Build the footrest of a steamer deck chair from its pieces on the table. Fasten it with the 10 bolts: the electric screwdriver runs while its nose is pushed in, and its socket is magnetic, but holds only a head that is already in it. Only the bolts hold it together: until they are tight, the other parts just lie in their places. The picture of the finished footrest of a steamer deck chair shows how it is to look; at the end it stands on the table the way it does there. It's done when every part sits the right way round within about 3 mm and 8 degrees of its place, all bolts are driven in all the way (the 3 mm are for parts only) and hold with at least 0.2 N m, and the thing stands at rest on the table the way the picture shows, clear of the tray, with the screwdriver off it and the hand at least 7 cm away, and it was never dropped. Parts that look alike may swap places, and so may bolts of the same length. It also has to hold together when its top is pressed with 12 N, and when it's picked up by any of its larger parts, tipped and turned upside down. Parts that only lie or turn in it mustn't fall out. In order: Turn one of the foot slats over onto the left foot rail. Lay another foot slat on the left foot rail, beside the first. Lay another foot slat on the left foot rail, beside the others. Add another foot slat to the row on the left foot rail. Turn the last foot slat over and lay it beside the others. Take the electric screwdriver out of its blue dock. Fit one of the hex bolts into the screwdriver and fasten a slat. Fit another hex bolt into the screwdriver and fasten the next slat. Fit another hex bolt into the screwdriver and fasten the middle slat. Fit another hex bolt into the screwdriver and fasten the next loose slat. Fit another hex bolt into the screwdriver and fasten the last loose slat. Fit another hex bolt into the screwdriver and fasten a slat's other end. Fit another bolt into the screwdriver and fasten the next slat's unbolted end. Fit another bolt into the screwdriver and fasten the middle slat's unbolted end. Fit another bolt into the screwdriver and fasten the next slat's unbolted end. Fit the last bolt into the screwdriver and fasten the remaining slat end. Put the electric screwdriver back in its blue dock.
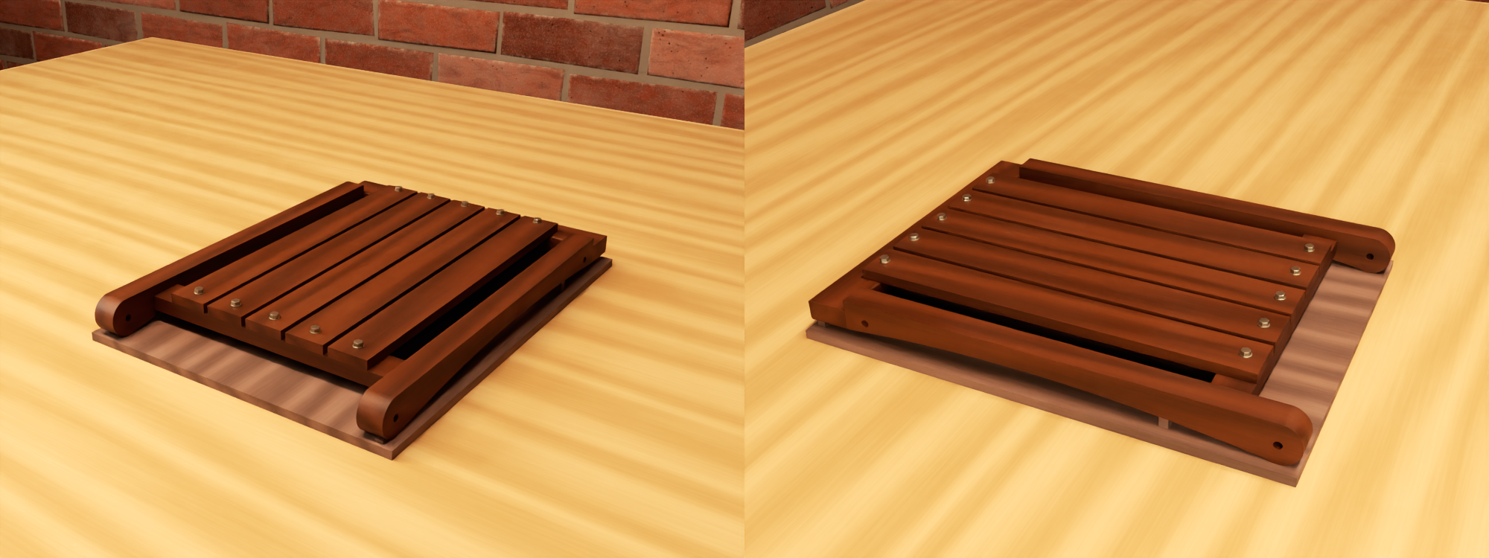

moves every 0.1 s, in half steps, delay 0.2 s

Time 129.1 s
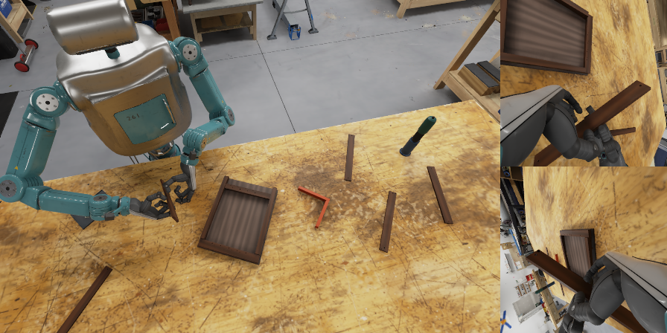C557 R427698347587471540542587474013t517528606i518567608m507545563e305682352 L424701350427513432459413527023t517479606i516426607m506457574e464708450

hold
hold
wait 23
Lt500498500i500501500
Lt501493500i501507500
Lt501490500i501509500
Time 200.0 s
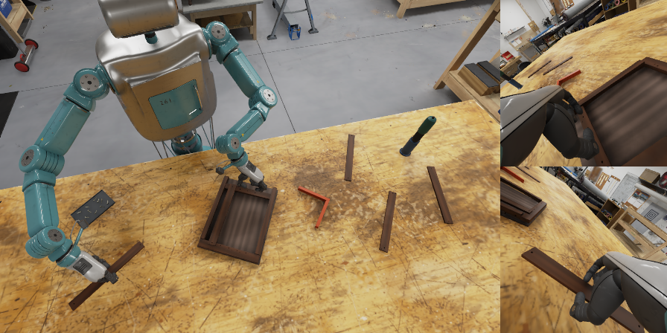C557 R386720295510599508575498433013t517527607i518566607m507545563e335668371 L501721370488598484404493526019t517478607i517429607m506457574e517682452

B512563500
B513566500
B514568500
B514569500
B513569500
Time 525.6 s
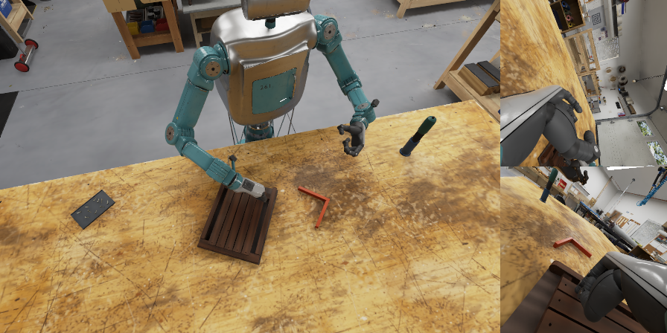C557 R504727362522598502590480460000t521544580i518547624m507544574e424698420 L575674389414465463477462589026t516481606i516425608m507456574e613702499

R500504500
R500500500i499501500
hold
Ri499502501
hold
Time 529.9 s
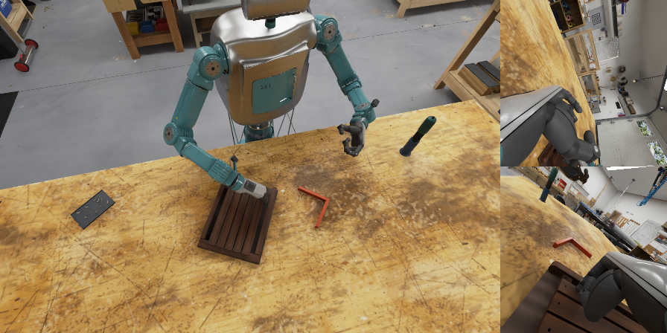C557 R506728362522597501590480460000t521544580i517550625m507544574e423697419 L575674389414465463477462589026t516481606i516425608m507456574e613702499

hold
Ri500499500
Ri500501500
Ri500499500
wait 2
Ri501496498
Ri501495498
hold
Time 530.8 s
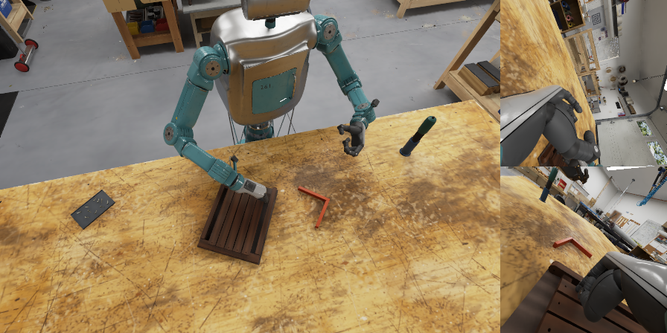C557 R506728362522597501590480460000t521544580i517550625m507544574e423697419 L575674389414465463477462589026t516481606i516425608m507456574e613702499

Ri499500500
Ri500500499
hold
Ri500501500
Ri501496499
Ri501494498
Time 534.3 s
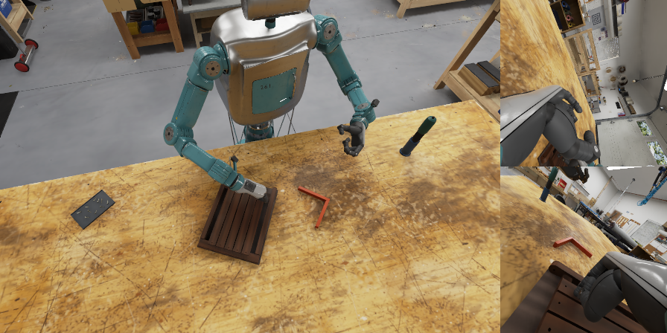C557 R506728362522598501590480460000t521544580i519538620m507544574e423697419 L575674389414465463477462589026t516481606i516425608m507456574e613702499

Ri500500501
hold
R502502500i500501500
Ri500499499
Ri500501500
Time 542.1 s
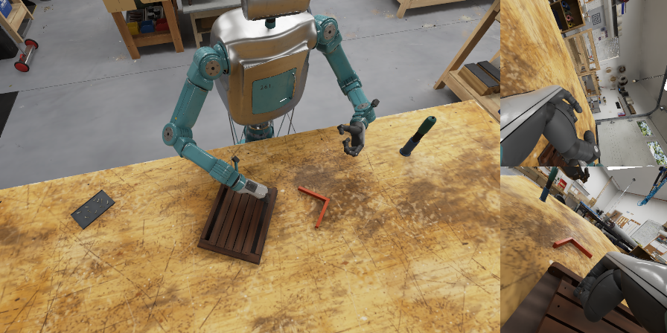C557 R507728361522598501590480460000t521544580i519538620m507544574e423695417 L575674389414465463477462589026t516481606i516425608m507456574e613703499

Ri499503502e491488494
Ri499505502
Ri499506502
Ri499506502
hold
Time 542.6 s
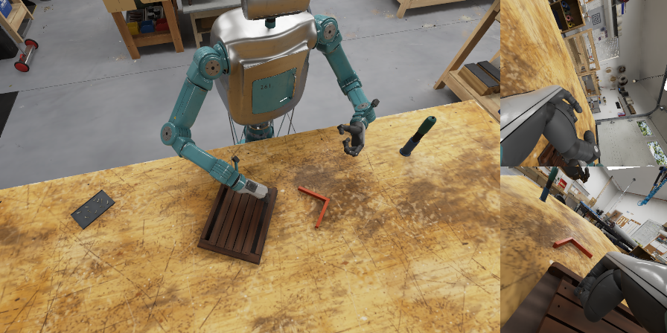C557 R507728361522598501590480460000t521544580i518541622m507544574e422694416 L575674389414465463477462589026t516481606i516425608m507456574e613702499

Ri498506502
hold
Ri499502501
Ri500499500
Ri499503501
Ri499500500
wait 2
Ri500498499
Ri500497499
hold
Ri501496498
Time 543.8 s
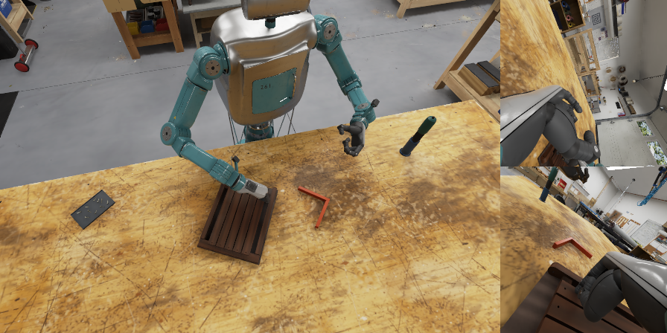C557 R507728361522597501590480460000t521544580i518545623m507544574e422694416 L575674389414465463477462589026t516481606i516425608m507456574e613702499

Ri501495498
Ri501496498
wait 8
Ri499500500
hold
hold
hold
Ri499501500
hold
hold
Ri499502501
hold
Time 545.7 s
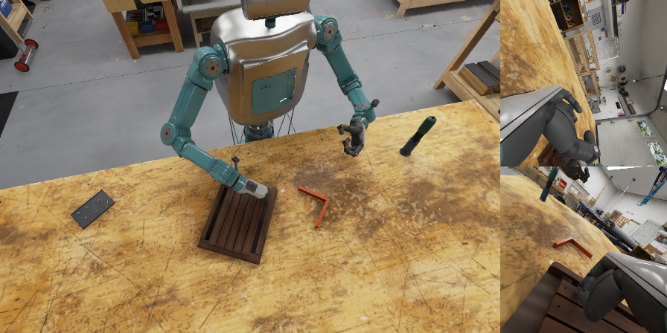C557 R507728361522598501590480460000t521544580i519540621m507544574e422694416 L575674389414465463477462589026t516481606i516425608m507456574e613702499

hold
hold
Ri499500500
hold
Ri500499500
hold
Ri500499499
hold
Ri499501500
Ri498507504
Ri498508504
Ri499507503
Ri499504501
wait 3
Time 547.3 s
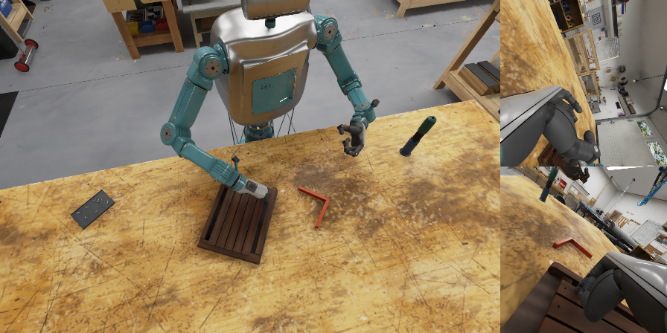C557 R507728361522598501590480460000t521544580i517547624m507544574e422694416 L575674389414465463477462589026t516481606i516425608m507456574e613702499

Ri499504501
hold
hold
Ri499505502
hold
hold
Ri499505502
hold
hold
Ri499503501
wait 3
R500500500
R500484500i500501500
R500462500
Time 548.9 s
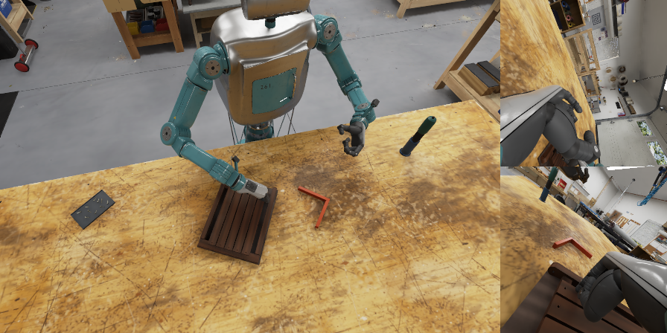C557 R507728361522598501590480460000t521544580i517550625m507544574e422694416 L575674389414465463477462589026t516481606i516425608m507456574e613702499

R500446500i500498499
R500448500i500497499
R500466500i501496499
hold
Ri500499500
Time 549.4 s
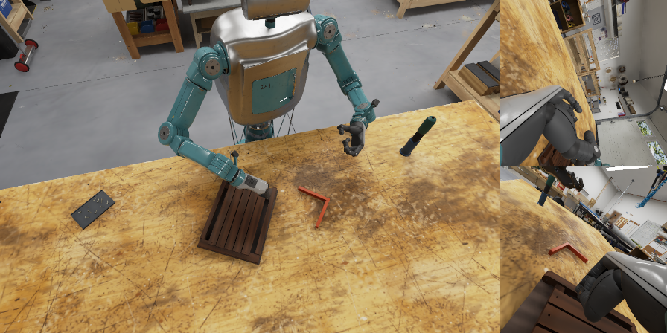C557 R507718361522598501590480460000t521544580i517548624m507544574e421690413 L575674389414465463477462589026t516481606i516425608m507456574e613702499

R500500500i500501500
hold
hold
hold
Ri499502501
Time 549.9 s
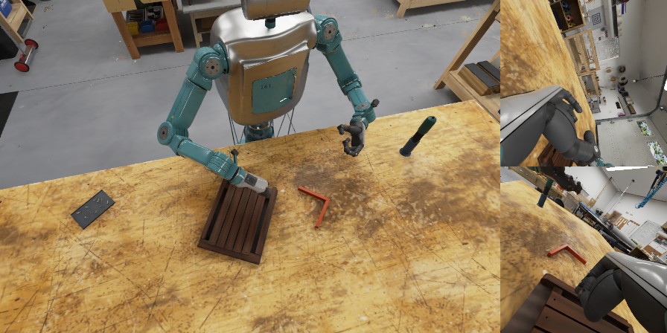C557 R507717361522598501590480460000t521544580i518545624m507544574e420690413 L575674389414465463477462589026t516481606i516425608m507456574e613702499

hold
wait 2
Ri500501500
hold
hold
Ri500499500
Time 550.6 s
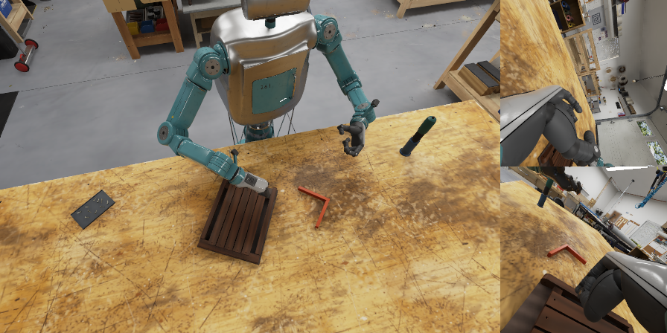C557 R507717361522598502590480460000t521544580i517548624m507544574e420690413 L575674389414465463477462589026t516481606i516425608m507456574e613702499

Ri500498500
Ri500499500
Ri500501500
hold
hold
Ri500502501
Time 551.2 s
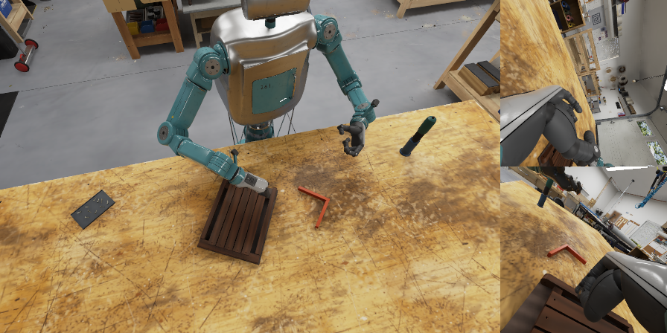C557 R507717361522598502590480460000t521544580i518546624m507544574e420690413 L575674389414465463477462589026t516481606i516425608m507456574e613702499

Ri500502501
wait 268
Ri499501500
Rt499501508i498509503
Rt498492529i497528504
Rt496468542i497541503
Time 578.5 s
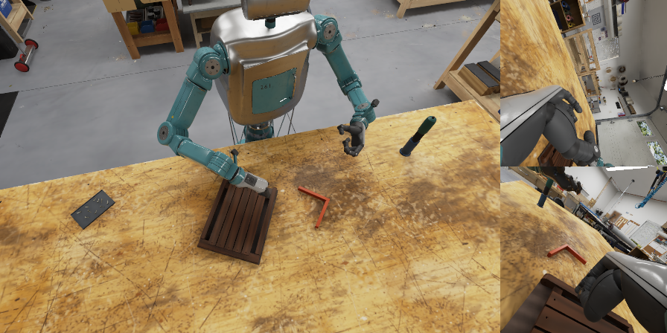C557 R507717361522598502590480460000t521544582i517548625m507544574e420690413 L575674389414465463477462589026t516481606i516425608m507456574e613702499

Rt495449533i499547498
Rt497455514i501535495
Rt498473500
Rt499489497i500509497
Rt500496499
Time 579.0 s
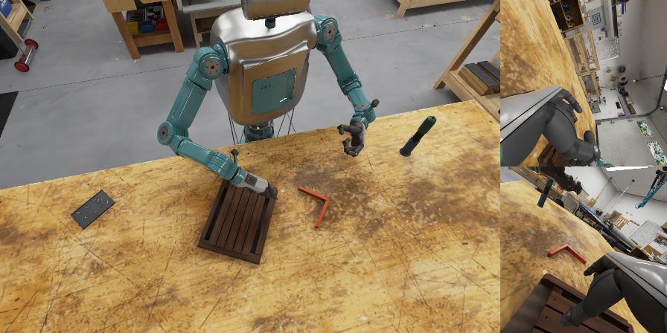C557 R507717361522598502590480460065t515492624i516600625m507544574e420690413 L575674389414465463477462589026t516481606i516425608m507456574e613702499

hold
Lt505498502m499500501
Lt526485504i502498499m499497509
Lt545465497i503496498m498487521
Lt545448483i505496497m499472529
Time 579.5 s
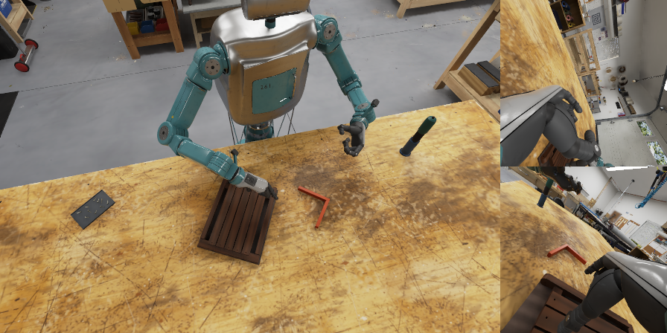C557 R507717361522598502590480460070t515488623i515602625m507544574e420690413 L575674389414465463477462589023t526478609i517424608m506456577e613702499

Lt524441470i503497498m499468525
Lt503455474i503498499
Lt494476485i502499500m500485506
Lt494490495
Lt497497499m500496501
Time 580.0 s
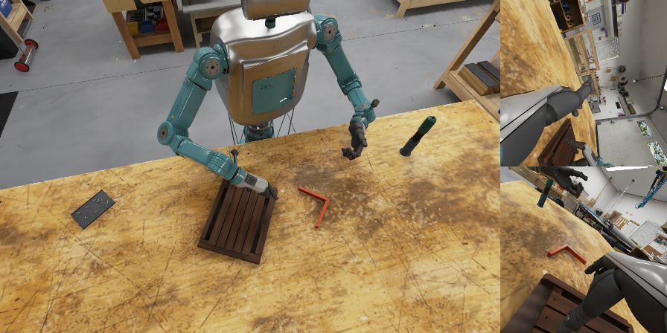C557 R507717361522598502590480460070t515488623i515602625m507544574e420690413 L575674389414465463477462589000t568408581i522420605m505420610e613702499

hold
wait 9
B500497499
B499489494
B497476486
B494463478
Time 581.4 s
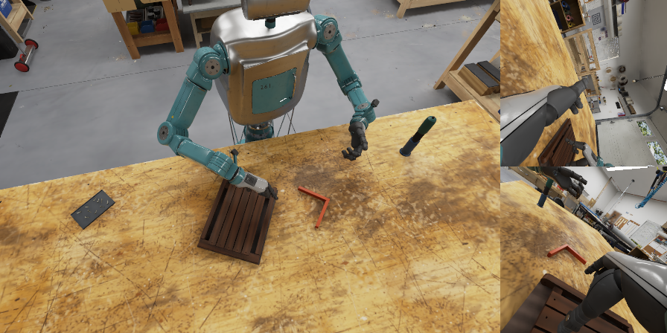C557 R506717361522598501590480460070t515488623i515602625m507544574e418690413 L574674389414465463477462590000t565405580i523420605m504416611e611702498

B493452472
B492445468
B491440466
B491439465
B491441465
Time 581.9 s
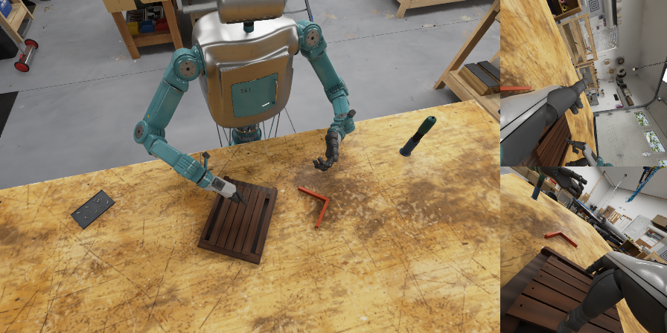C557 R469717355522598499585480452070t515488623i515602625m507544574e384690416 L540674376411465471486462591000t565405580i523420605m504416611e585702480

B492446468
B493454473
B494464479
B496476486
B499489493
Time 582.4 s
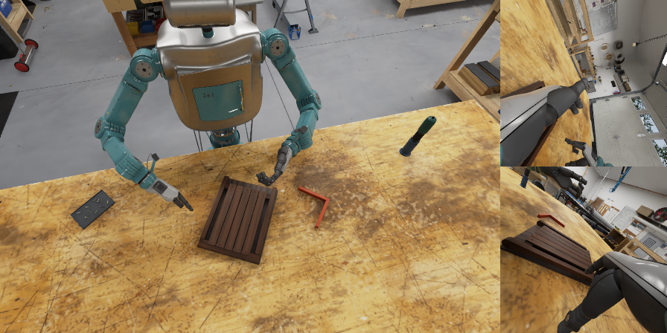C557 R423717353522597497579480442070t515488623i515602625m507544574e348690423 L496674365408465482497462592000t565405580i523420605m504416611e555702464

hold
hold
hold
hold
hold
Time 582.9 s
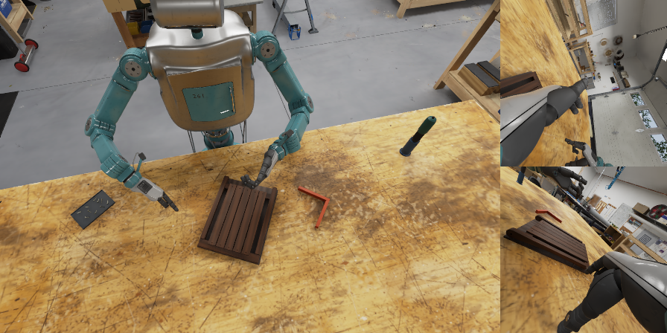C557 R417717354522598496578480440070t515488623i515602625m507544574e345690424 L490674364408465484499462592000t565405580i523420605m504416611e552702462

hold
hold
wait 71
L504500503500498500500
L512498504502496498500
L529500511507490497500
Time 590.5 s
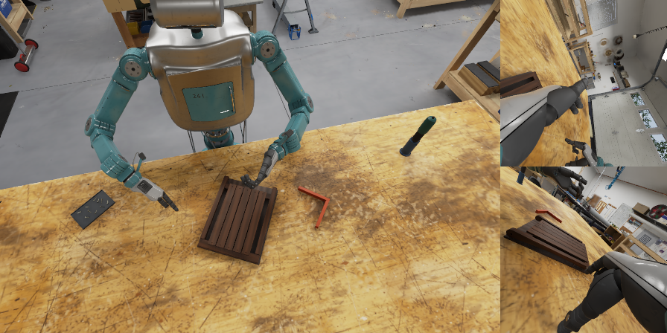C557 R417717354522598496578480440070t515488623i515602625m507544574e345690424 L490674364408465483498462592000t565405580i523420605m504416611e552702463

L547504520509482493500
L568508529511476492500
L581510536516472490500
L589514539518468491500e529476582
L591514541518466489500
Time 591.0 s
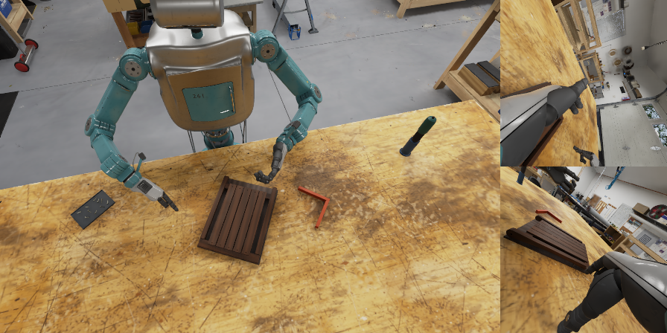C557 R417717354522598496578480440070t515488623i515602625m507544574e345690424 L504676369410473464480454586000t565405580i523420605m504416611e564695475

L591516541518466489500
L591514539516466488500
L593514538514466486500
L593514538514468486500
L591514537514468486500
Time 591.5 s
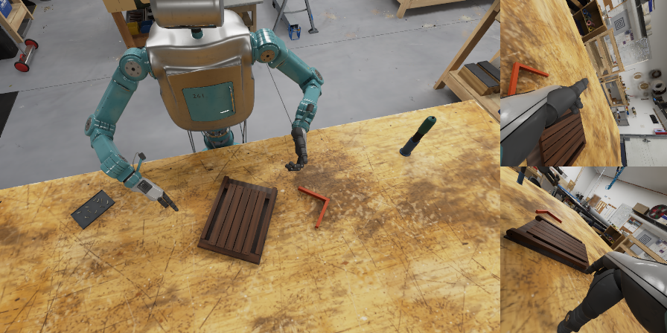C557 R417717354522597496578480440070t515488623i515602625m507544574e345690424 L529680379424490436449446567000t565405580i523420605m504416611e564692495

L591514537515468484500
L593514540513468484500
L593512540513468484500
L593510540511468484500
L591510539511468484500e481500529
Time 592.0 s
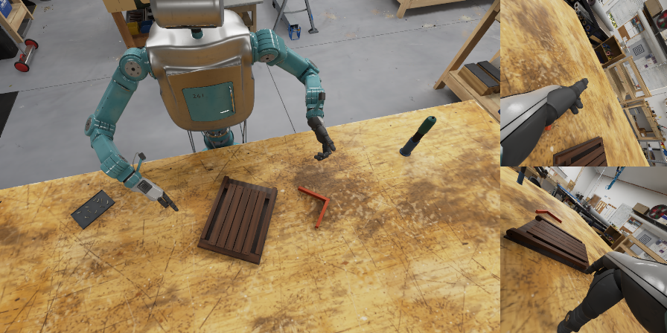C557 R417717354522598496578480440070t515488623i515602625m507544574e345690424 L554684388446509417426449543000t565405580i523420605m504416611e561691508

L591512539509470483500
L592512542509470483500
L591510541509468483500e483506515
L589508539509470483500
L589508537507470483500
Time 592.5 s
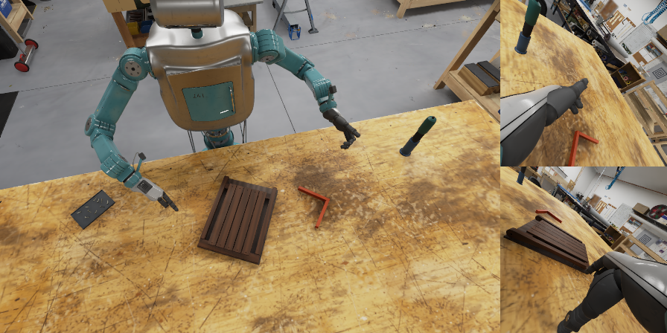C557 R417717354522598496578480440070t515488623i515602625m507544574e345690424 L580687398473522406410459516000t565405580i523420605m504416611e556691514

L589506539505470483500
L589506539503470482500e484514499
L589506537503470482500
L588506535503472482500
L588506535501472482500e490518484
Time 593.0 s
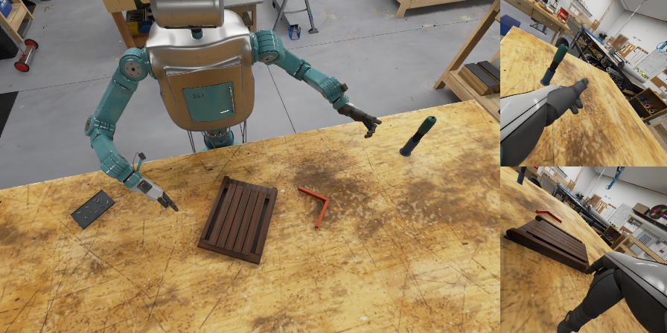C557 R417717354522598496578480440070t515488623i515602625m507544574e345690424 L605688408503528404404474490000t565405580i523420605m504416611e553694515

L587504537501470482500
L589504539499470482500
L589504539497470483500e491524466
L587504539497472483500
L587502539497470483500
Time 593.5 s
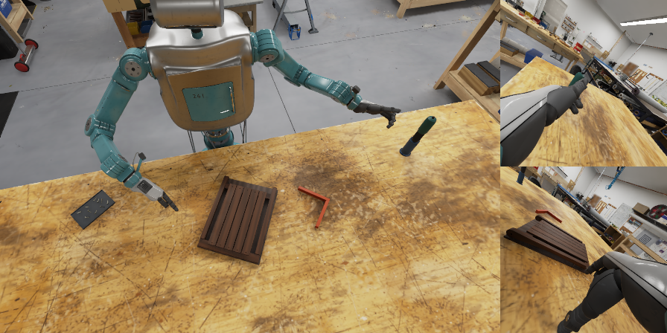C557 R417717354522598496578480440070t515488623i515602625m507544574e345690424 L630689418532525409407489465000t565405580i523420605m505416611e550699509

L589502539494470485500e499524445
L589502537492470487500
L589502537492470487500
L589498537490470486500e511510419
L591496537488468486500
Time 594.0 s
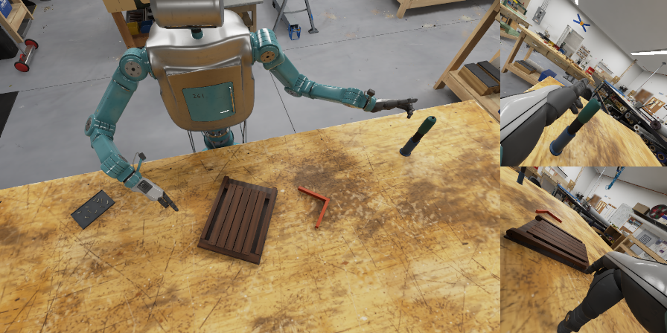C557 R417717354522598496578480440070t515488623i515602625m507544574e345690424 L654690429557515419418499442000t565405580i523420605m505416611e551704494

L586496532488470488500
L573498522489474490500e522486400
L554498505493480493500
L535498485495488495500
L518498466496494497500
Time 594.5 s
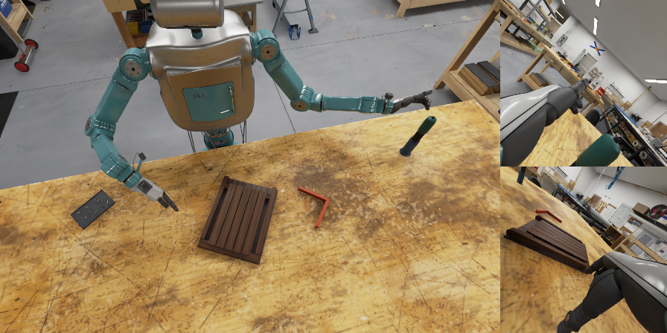C557 R417717354522598496578480440070t515488623i515602625m507544574e345690424 L675689436575502434434500425000t565405580i523420605m505416611e556702470

L505498456
L500498453
L498498451500498500500
L498500449
L498500449e496474449
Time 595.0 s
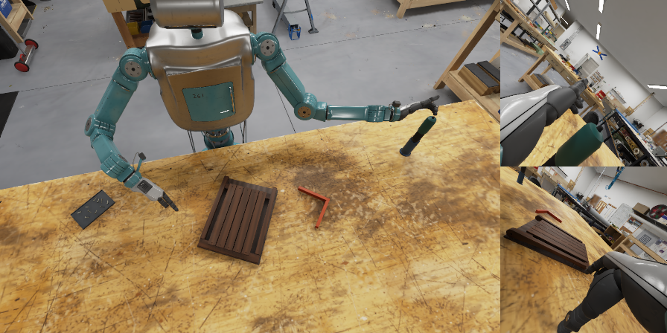C557 R417717354522598496578480440070t515488623i515602625m507544574e345690424 L677688425577500436436500423000t565405580i523420605m505416611e555697453

L498500453
L498500461
L499500469
L499500482
L499500492
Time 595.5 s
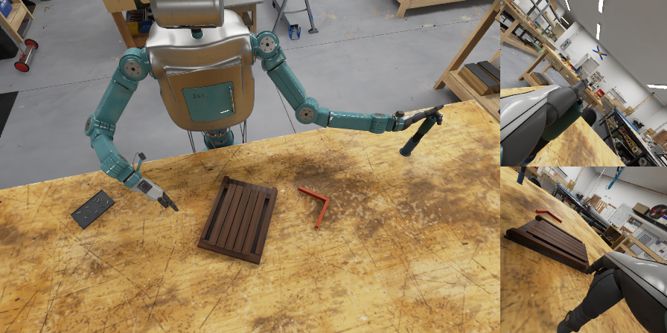C557 R417717354522598496578480440070t515488623i515602625m507544574e345690424 L677688413577500436436500423000t565405580i523420605m505416611e556692445

L500500498
hold
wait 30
Li500505498m500505498
Li499513493m500514492
Li499512493m500514492
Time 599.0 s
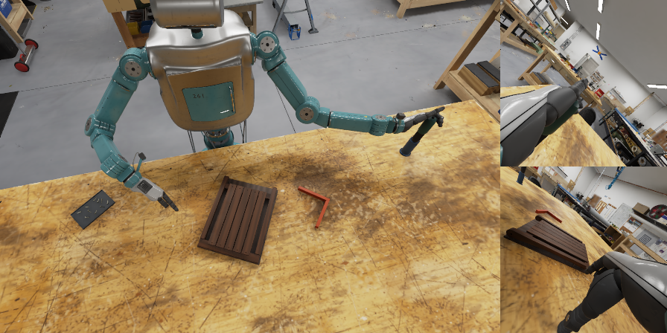C557 R417717354522598496578480440070t515488623i515602625m507544574e345690424 L677688412577500436436500423000t565405580i523421604m505417611e556692445

Li500511492m500512491
Li500510491m500511490
Li500499501m500510489
Li500496504m501508489
Lm501506489
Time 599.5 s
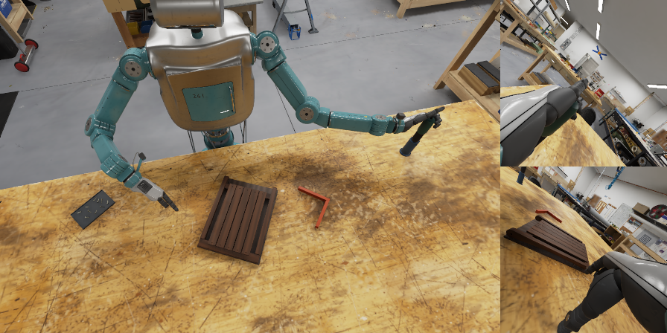C557 R417717354522598496578480440070t515488623i515602625m507544574e345690424 L677688412577500436436500423000t565405580i522438593m504439595e556691445

Lt499499500i500503498m500501498
Lt497499500m500502497
Lt496498499i500505496m500502496
Li500506494m500503494
Lt495498499i500506493m500504493
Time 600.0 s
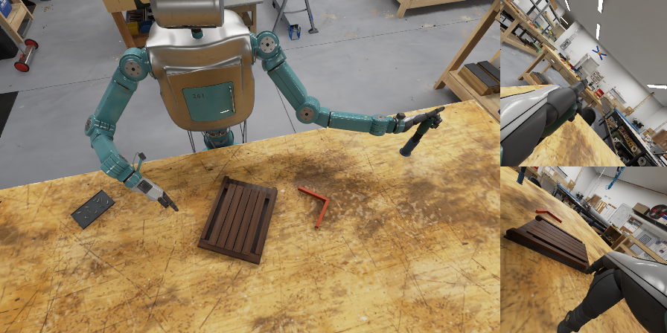C557 R417717354522598496578480440070t515488623i515602625m507544574e345690424 L677688412577500436436500423000t562403579i522438594m505443589e556691445

Lt495498499i500505494
Lt495498499i500504495
Li500504495m500503493
L498500500i500503494
L500498500i500503494m500503493
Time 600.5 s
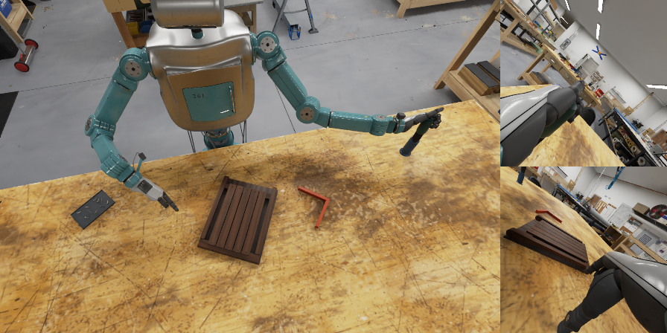C557 R417717354522598496578480440070t515488623i515602625m507544574e345690424 L677688412577500436436500423000t556401578i522445586m505447587e556691445

L500494500t503501501i500503494m500503493
L500488502t506502501i500503494
L502478502t508503502i500503494m500503493
L504464503i500503494e497480471
L506454501i500503494m500502493
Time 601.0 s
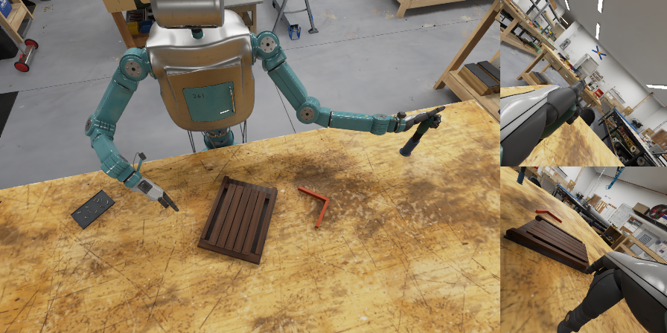C557 R417717354522598496578480440070t515488623i515602625m507544574e345690424 L677686412577499436436500423000t563403579i522449584m505450585e556691443

L506442499m500502493
L504434499t497499500i500503494m500502493
L504428499i500502493m500502493
L504428499i500502493m500502492
L502434498i500502493
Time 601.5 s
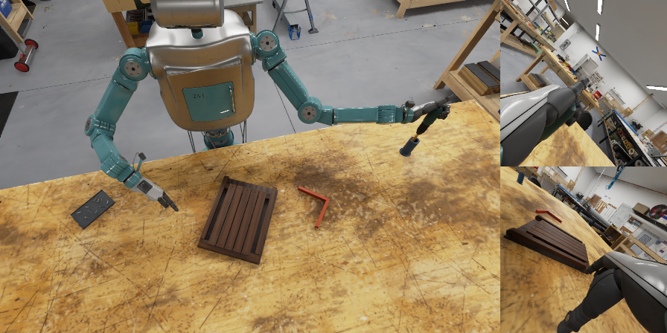C557 R417717354522598496578480440070t515488623i515602625m507544574e345690424 L678671413577499436436500423000t565405580i522452583m505455582e558687441

L500446500m500501492
L500462500i500502493m500501492
L502476502i500502493
Li500501492m500501492
L500496500i501501492m501500491
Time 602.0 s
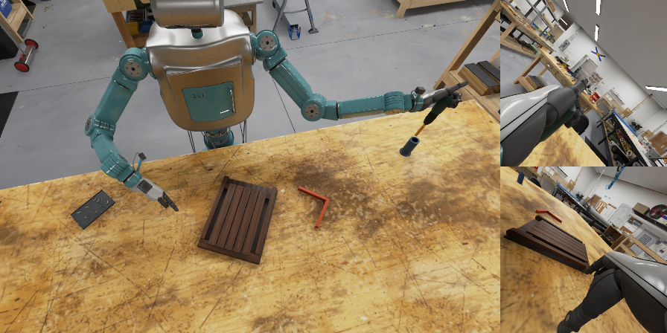C557 R417717354522598496578480440070t515488623i515602625m507544574e345690424 L679659413577500436436500423000t565404580i521456581m505458580e561684441

Li501501492m501500491
Lm500500491
Li500501492m500500491
hold
Li500501492m501500491
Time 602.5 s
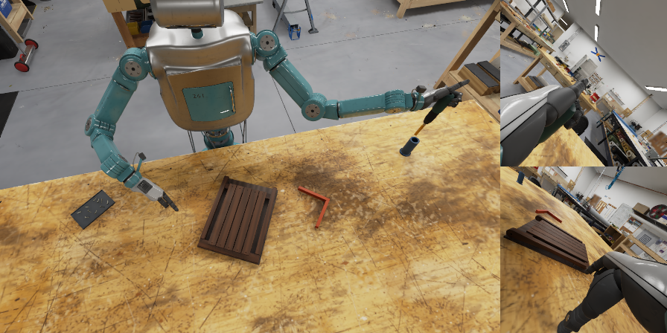C557 R417717354522598496578480440070t515488623i515602625m507544574e345690424 L679658413577500436436500423000t565405580i522458579m505461578e561684441

L500498500502500502500i500500491m501499491
Li500500491m500499490
L500498500
Li501500491m500499490
hold
